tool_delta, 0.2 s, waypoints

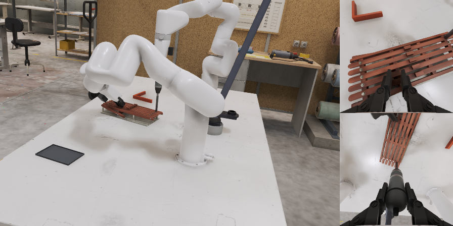R -16 331 1481, 0 100 -2, 12 2 99, 35. L -205 518 1492, 49 70 51, 72 0 -69, 20. Camera 593, 4 35 94, 99 -10 0

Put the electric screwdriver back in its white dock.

R500500498500500500485 L494502504500499500501
